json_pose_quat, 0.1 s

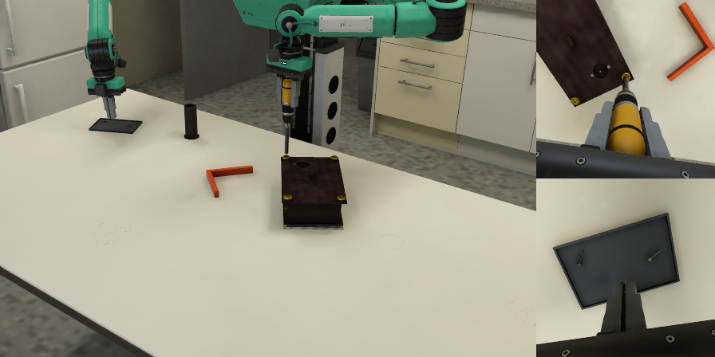R 486 -367 50, -4 7 -100, -36 93 8, 2. L 460 305 243, 1 0 -100, 0 -100 0, 30. Base. Camera 1822 1258 860, -71 -53 -45, -60 80 1
{"right": {"position": [0.486, -0.367, 0.050], "rotation": [0.012, 0.184, -0.982, -0.038], "gripper": 0.002}, "left": {"position": [0.460, 0.305, 0.243], "rotation": [0.001, 1.000, -0.001, 0.005], "gripper": 0.030}, "base": [0.000, 0.000, 0.000]}

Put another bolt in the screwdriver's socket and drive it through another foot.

{"right": {"position": [0.502, -0.320, 0.067], "rotation": [0.026, 0.119, -0.988, -0.093], "gripper": 0.000}, "left": {"position": [0.461, 0.305, 0.239], "rotation": [0.001, 1.000, -0.001, 0.004], "gripper": 0.020}}
